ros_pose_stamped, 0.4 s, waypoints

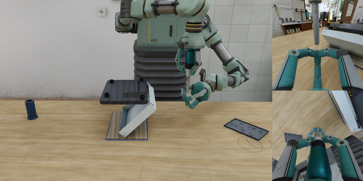R 541 85 253, -1 -1 -100, -92 -38 1, 23, tips 0 -19 146, 18 11 146, -15 9 146. L 544 78 127, 70 -71 -8, -60 -64 48, 0, tips 0 8 132, 7 -4 132, -7 -4 132. Base. Camera 1416 -90 515, -93 -4 -37, -4 100 -1
right_pose: {position: {x: 0.5408, y: 0.0852, z: 0.2533}, orientation: {x: 0.832, y: -0.555, z: 0.000, w: 0.007}}
right_gripper: {position: 0.0230}
right_thumb: {thumb_x: 0.0000, thumb_y: -0.0189, thumb_z: 0.1460}
right_index: {index_x: 0.0185, index_y: 0.0112, index_z: 0.1458}
right_middle: {middle_x: -0.0154, middle_y: 0.0094, middle_z: 0.1463}
left_pose: {position: {x: 0.5437, y: 0.0784, z: 0.1266}, orientation: {x: 0.726, y: -0.105, z: 0.543, w: 0.409}}
left_gripper: {position: 0.0000}
left_thumb: {thumb_x: 0.0000, thumb_y: 0.0076, thumb_z: 0.1324}
left_index: {index_x: 0.0065, index_y: -0.0043, index_z: 0.1325}
left_middle: {middle_x: -0.0069, middle_y: -0.0039, middle_z: 0.1319}
base: {forward: 0.0000, left: 0.0000, turn_left: 0.000}

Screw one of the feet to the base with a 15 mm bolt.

right_pose: {position: {x: 0.5398, y: 0.0857, z: 0.2467}, orientation: {x: 0.896, y: -0.445, z: 0.005, w: 0.015}}
right_gripper: {position: 0.0083}
right_thumb: {thumb_x: 0.0020, thumb_y: 0.0051, thumb_z: 0.1329}
right_index: {index_x: -0.0147, index_y: -0.0095, index_z: 0.1198}
right_middle: {middle_x: 0.0126, middle_y: -0.0054, middle_z: 0.1253}
left_pose: {position: {x: 0.5436, y: 0.0784, z: 0.1267}, orientation: {x: 0.726, y: -0.105, z: 0.543, w: 0.409}}
left_thumb: {thumb_x: 0.0000, thumb_y: 0.0049, thumb_z: 0.1307}
left_index: {index_x: 0.0031, index_y: -0.0013, index_z: 0.1299}
left_middle: {middle_x: -0.0036, middle_y: -0.0015, middle_z: 0.1294}
base: {forward: 0.0000, left: -0.0001, turn_left: 0.000}
